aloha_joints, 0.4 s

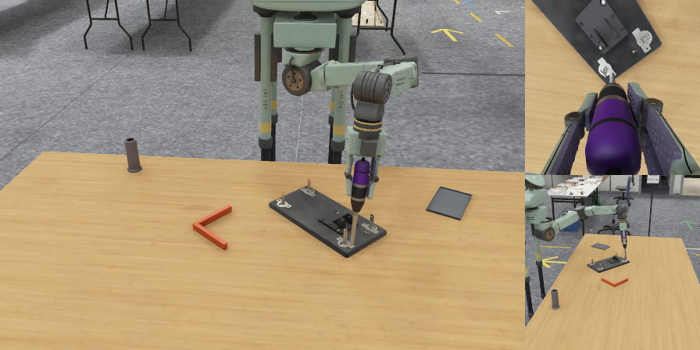R joints -59 103 81 82 -101 -93 -31, 799 151 174, 12 -4 -99, -10 99 -5, 36. Torso joints 601. Base. Camera 1822 23 788, -86 -9 -50, -10 100 -1
[-1.027, 1.802, 1.421, 1.431, -1.769, -1.623, -0.539, 0.30, 0.601, 0.000, 0.000, 0.000]

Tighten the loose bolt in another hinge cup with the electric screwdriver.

[-0.928, 1.817, 1.457, 1.301, -1.777, -1.697, -0.505, 0.17, 0.601, 0.000, 0.000, 0.000]
